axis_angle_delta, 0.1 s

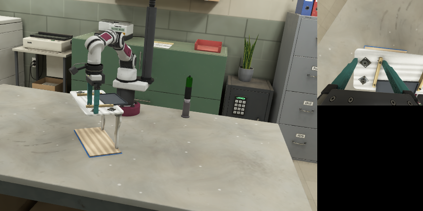R 545 15 203, -1 0 -100, -79 -61 1, 76. Camera 1778 473 669, -94 -15 -32, -19 98 9

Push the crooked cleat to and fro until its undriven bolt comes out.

position: 0.0 0.0 0.8; rotation: -0.33 -0.47 0.82 0.1
